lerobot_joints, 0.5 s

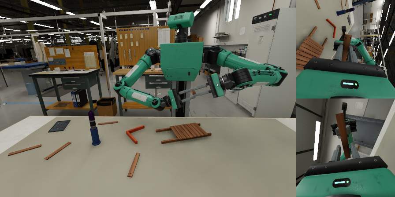R joints 53 27 -78 95 20 34 -68, 544 104 268, 5 92 39, 35 36 -87, 32. L joints 63 52 -63 101 130 -54 8, 589 120 292, 0 -93 -38, -34 -35 87, 19. Torso joints 641. Base. Camera 1326 107 515, -90 -29 -33, -30 95 -4
{"right_j1.pos": 52.7, "right_j2.pos": 27.3, "right_j3.pos": -78.4, "right_j4.pos": 95.0, "right_j5.pos": 19.6, "right_j6.pos": 34.5, "right_j7.pos": -68.2, "right_grip.pos": 29, "left_j1.pos": 62.8, "left_j2.pos": 51.7, "left_j3.pos": -63.1, "left_j4.pos": 100.6, "left_j5.pos": 130.0, "left_j6.pos": -53.9, "left_j7.pos": 8.0, "left_grip.pos": 18, "t1.pos": 641.4, "forward.pos": 0.0, "left.pos": 0.0, "turn_left.pos": 0.0}

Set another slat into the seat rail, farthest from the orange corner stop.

{"right_j1.pos": 52.8, "right_j2.pos": 26.8, "right_j3.pos": -78.3, "right_j4.pos": 94.9, "right_j5.pos": 19.6, "right_j6.pos": 33.9, "right_j7.pos": -68.2, "right_grip.pos": 29, "left_j1.pos": 62.7, "left_j2.pos": 51.7, "left_j3.pos": -63.1, "left_j4.pos": 100.6, "left_j5.pos": 130.0, "left_j6.pos": -53.9, "left_j7.pos": 8.0, "left_grip.pos": 0, "t1.pos": 641.4, "forward.pos": 0.0, "left.pos": 0.0, "turn_left.pos": 0.0}
